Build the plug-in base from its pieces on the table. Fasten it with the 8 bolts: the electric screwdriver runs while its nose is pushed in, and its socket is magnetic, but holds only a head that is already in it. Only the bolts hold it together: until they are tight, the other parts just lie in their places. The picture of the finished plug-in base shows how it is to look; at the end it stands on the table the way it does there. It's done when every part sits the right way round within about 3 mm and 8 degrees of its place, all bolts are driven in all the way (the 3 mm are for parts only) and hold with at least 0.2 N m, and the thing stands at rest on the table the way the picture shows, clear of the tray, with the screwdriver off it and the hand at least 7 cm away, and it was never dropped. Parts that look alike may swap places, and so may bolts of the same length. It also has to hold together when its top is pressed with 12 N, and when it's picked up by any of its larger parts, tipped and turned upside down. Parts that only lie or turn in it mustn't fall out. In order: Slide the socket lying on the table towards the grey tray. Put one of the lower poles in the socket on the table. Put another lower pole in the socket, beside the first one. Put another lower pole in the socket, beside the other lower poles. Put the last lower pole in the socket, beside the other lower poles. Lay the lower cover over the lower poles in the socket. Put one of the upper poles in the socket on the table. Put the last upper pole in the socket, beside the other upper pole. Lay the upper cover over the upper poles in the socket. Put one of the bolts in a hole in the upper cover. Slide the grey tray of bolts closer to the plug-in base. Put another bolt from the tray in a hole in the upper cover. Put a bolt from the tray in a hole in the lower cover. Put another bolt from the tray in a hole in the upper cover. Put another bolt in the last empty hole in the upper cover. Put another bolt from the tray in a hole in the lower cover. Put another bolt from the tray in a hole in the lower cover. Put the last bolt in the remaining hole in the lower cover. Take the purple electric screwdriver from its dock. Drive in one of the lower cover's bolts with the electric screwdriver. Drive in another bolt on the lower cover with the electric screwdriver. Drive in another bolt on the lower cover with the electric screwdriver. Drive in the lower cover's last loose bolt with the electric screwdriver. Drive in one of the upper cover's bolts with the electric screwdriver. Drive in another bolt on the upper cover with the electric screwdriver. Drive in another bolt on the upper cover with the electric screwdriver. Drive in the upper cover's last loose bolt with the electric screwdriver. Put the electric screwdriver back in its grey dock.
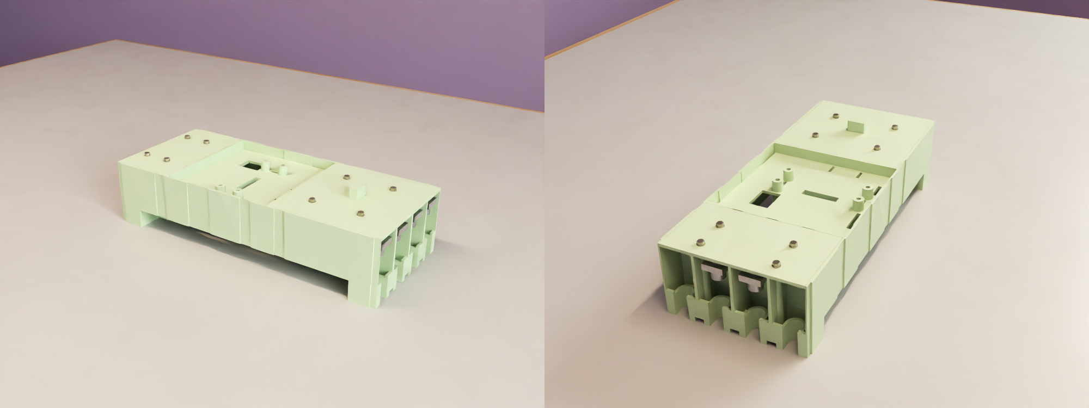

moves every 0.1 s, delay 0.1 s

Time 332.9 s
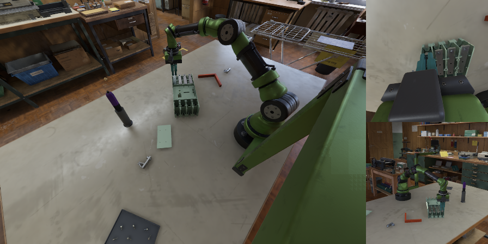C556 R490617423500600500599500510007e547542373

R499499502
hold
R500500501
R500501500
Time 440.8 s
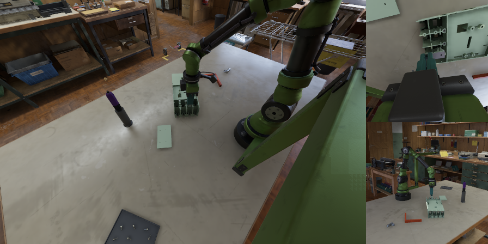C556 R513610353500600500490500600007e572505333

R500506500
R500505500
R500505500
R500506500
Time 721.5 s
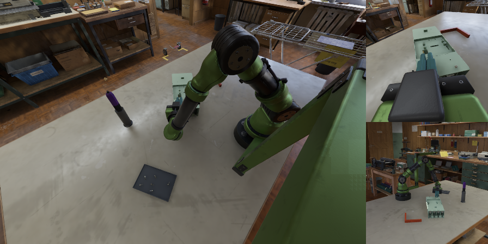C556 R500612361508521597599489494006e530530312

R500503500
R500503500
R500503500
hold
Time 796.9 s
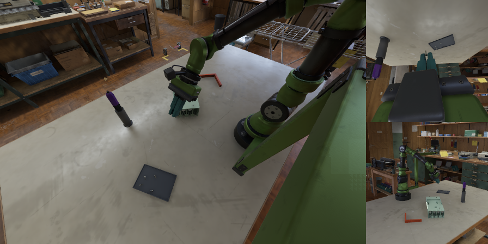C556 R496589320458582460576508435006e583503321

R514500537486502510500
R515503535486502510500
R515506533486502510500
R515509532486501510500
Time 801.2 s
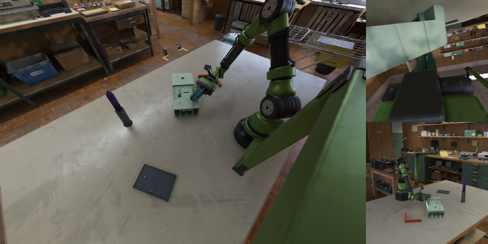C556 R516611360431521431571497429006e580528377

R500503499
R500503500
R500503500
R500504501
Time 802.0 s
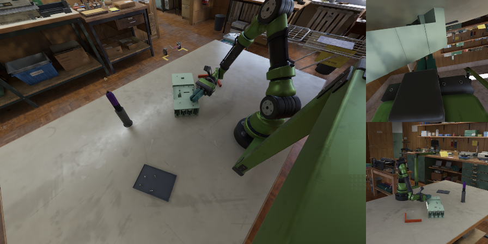C556 R515612360431521431571497429006e580529378

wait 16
R500499501
hold
R500500501
R500501500
hold
R500501499
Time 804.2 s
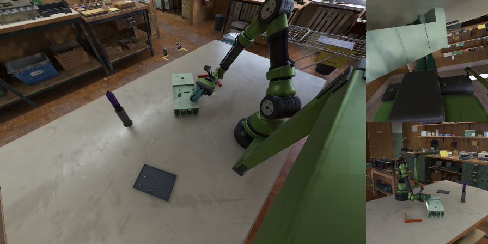C556 R515612360431521431571497429006e580529378

hold
R501500500
hold
R501500501
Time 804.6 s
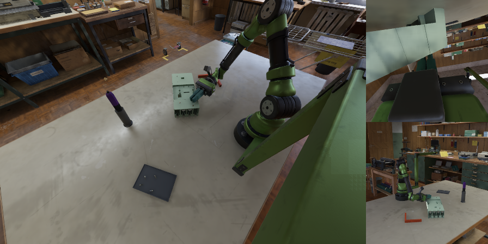C556 R516612360431521431571497429006e580529378

R500500501
R499500501
hold
R499500499
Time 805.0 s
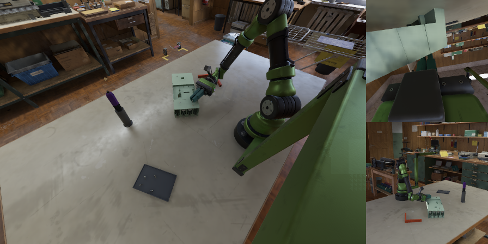C556 R516612360431521431571497429006e580529378

hold
R500501499
hold
R500502500
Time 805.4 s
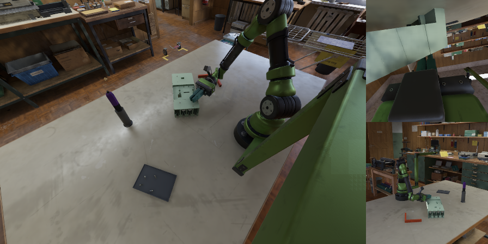C556 R515612360431521431571497429006e579529378

R500502500
R500503500
R500503500
R500502500
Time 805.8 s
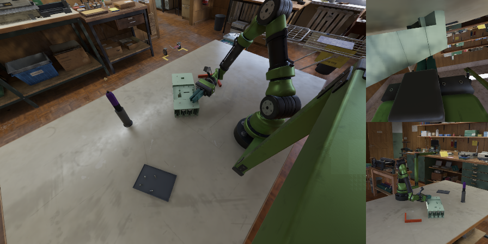C556 R515613360431521431571497429006e579530378

hold
hold
hold
hold
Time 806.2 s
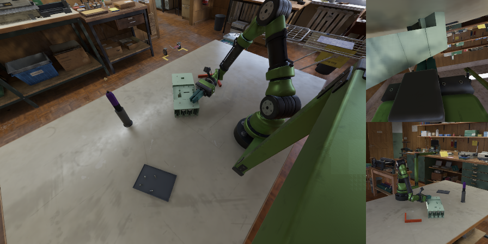C556 R515613360431521430571497429006e579530379

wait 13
R501501500500500500514
R501501500500500500507
R500501500
R500501500
R500500501
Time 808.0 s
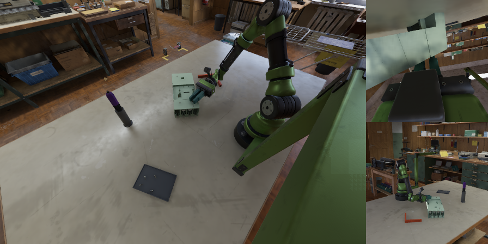C556 R516613360431521430571497429020e579531379

R501499502
R503495503
R505489504
R505487504
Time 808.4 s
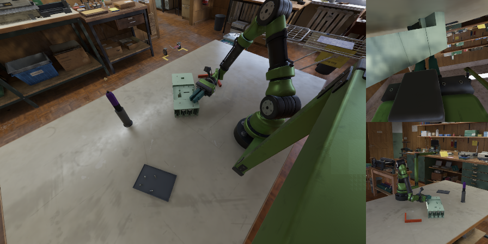C556 R516612361431521430571497429013e580530378

R503489503
R502492501
hold
R500499500
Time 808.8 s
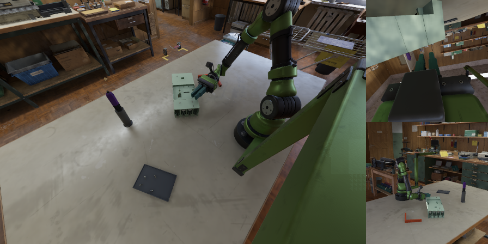C556 R518608362431521431571497429013e582527376

hold
hold
hold
hold
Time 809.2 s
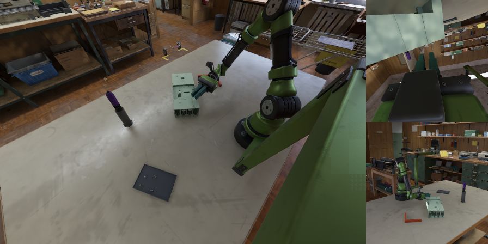C556 R518607362431521430571497429013e582526375

hold
hold
hold
hold
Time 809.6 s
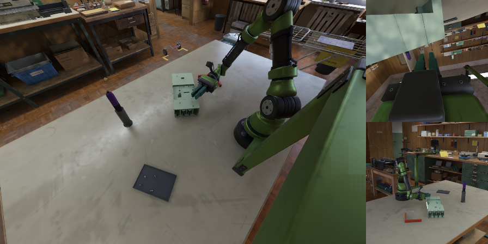C556 R518608362431521430571497429013e582526375

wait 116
R498499497502498501500
R495497494503495503500
R491495489505492505500
R487494485508489507500
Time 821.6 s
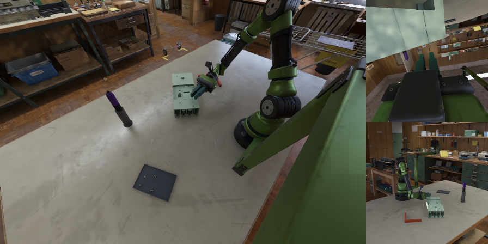C556 R516607360434521428574501433013e581526375

R486494483509488508500
R486494482508487509500
R487494481508487509500
R488495481508487509500
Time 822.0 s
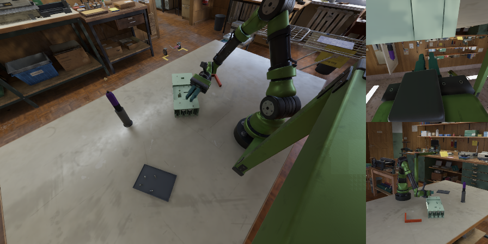C556 R510604352446523419584519449013e577526374

R489496481507487510500
R490497481507487510500
R490497481507487509500
R491497482506487509500
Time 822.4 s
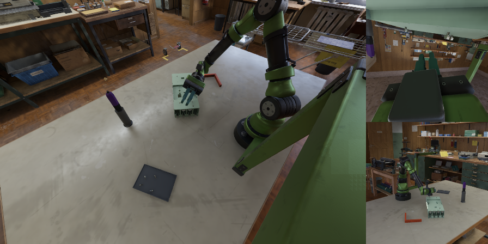C556 R505602344459526412588536470013e572526373

R491498481506487509500
R491498481506487509500
R493498480506487510500
R495498480505487510500
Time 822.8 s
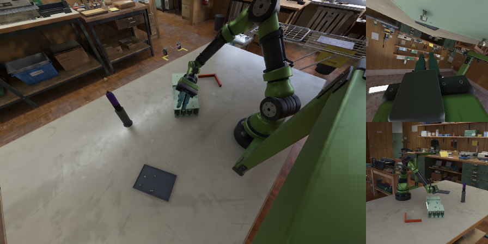C556 R501601335474530408586550491013e567527372

R496499480505486509500
R496500481505486509500
R496500482505486509500
R497500482504486509500
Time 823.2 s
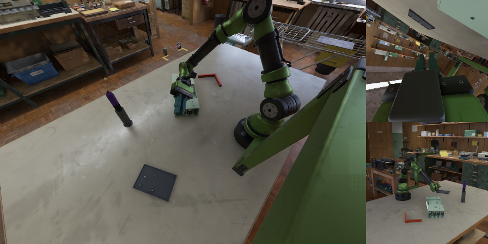C556 R500601327489534407577562513013e562528371

R498500482504487509500
R498501483504487509500
R498501484504486509500
R498500485504486509500
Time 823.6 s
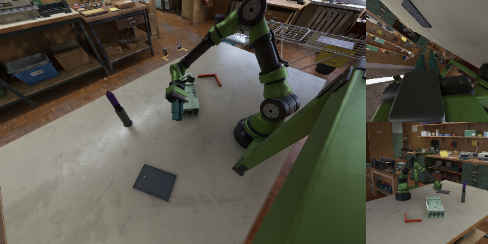C556 R499601319503539408563570532013e557529369

R499500486504486509500
R500501486504485509500
R500502486504485509500
R501503486504485509500
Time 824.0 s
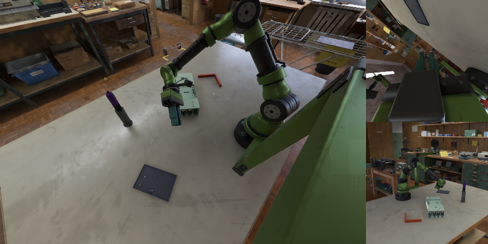C556 R498602313518546413544575549013e552530366

R501503487504485509500
R500503487503485509500
R499503488503485509500
R500503489504485508500
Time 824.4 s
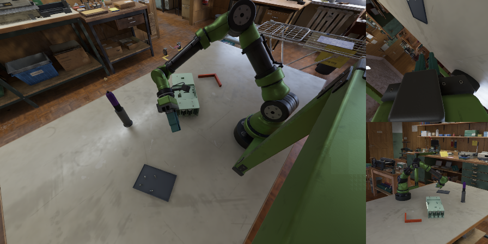C556 R498603307530554421520577561013e547531363

R500503490504485508500
R499504490503485508500
R498504490503485509500
R498504491503485509500
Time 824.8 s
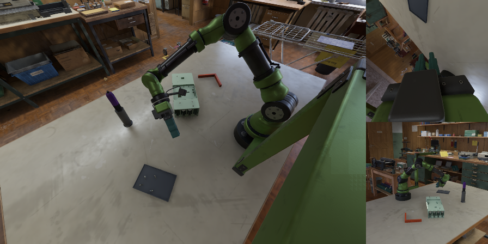C556 R498604302540562433496574567013e542532359

R498504492504485508500
R497504492504485508500
R496504492503485508500
R496504492503485508500
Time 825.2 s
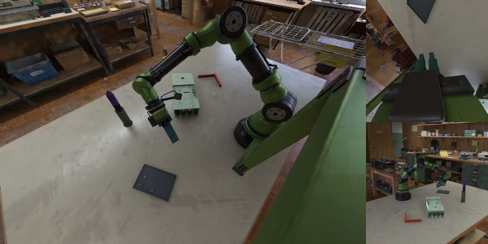C556 R497606299545571446471569567013e538532354

R495504492503485508500
R494504493503485508500
R494505493504485509500
R494505492504484509500
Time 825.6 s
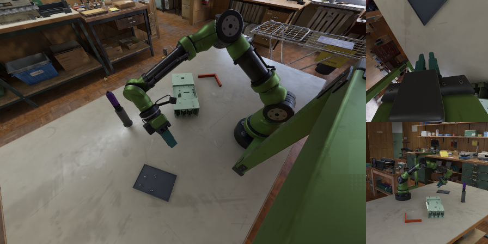C556 R495608295547579461448561560013e534533348

R492505492503484508500
R492505493503485508500
R491505493504485508500
R490505492504485508500
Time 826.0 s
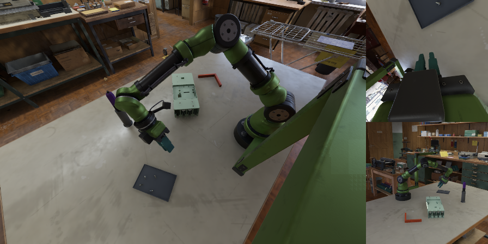C556 R491610292544587476428550548013e531534341

R489505492504486508500
R489505492503486508500
R488505491503485508500
R487505491504485508500
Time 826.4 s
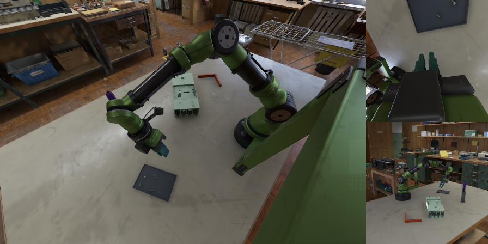C556 R486612288537592490413538532013e528535334

R487505491504485508500
R487506490504485509500
R486506489504485509500e495505487
R485505489504485508500
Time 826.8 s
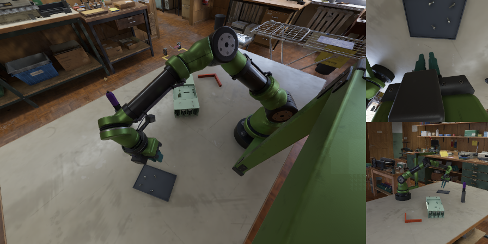C556 R481615284526597503404525513013e526536327

R485505488504486508500
R486506486504486509500
R487506485504485509500
R486506484504485508500
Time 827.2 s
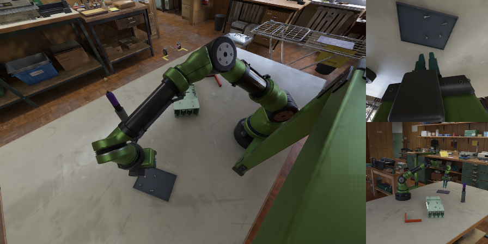C556 R474617278512598514401513492013e524538320

R485507483504486508500
R486509484503487508500
R489513487503490507500
R492515491502493505500
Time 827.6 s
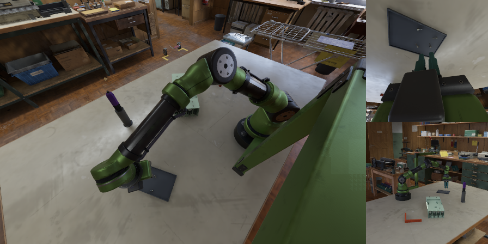C556 R468621271497598520404503473013e523540313

R496513496
R499510498
R500505500
R500501500
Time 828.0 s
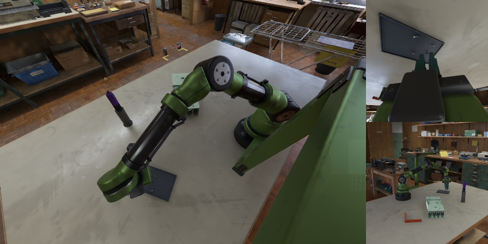C556 R467626269493597521405500468013e522543310

hold
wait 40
R500501501
R499502503
R498504507
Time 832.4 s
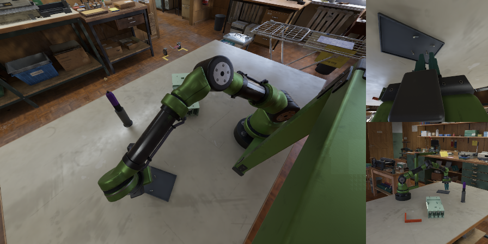C556 R467626270493598521405500468013e521543310

R497507510
R497509511
R498510509
R499509505
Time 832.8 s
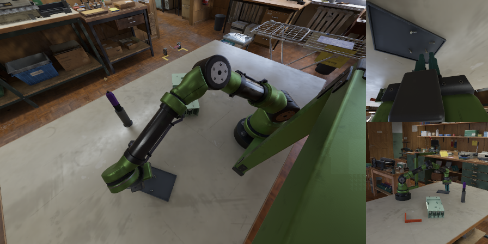C556 R466629274493598521405500468013e521544312

R499507502
R499505500
R500503500
hold
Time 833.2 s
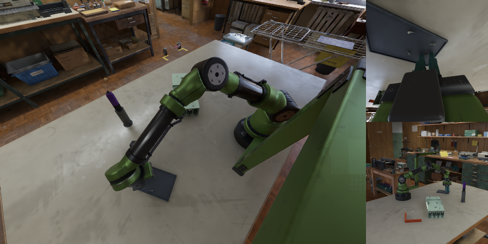C556 R465632275493598521405500468013e520545313

R500500500
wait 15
R500500500500500500487
hold
hold
hold
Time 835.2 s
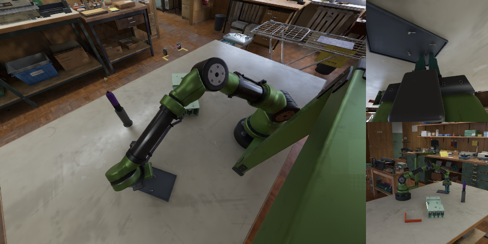C556 R465632275493598521405500468008e520545313

hold
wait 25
R500497500
R500493500
R501488505502500500500
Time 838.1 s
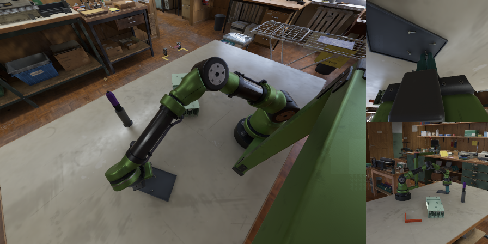C556 R465632275493598521405500468006e520545313

R503483512505501501500
R505481522509502501500
R508480530513502501500e509484502
R510481535515503501500
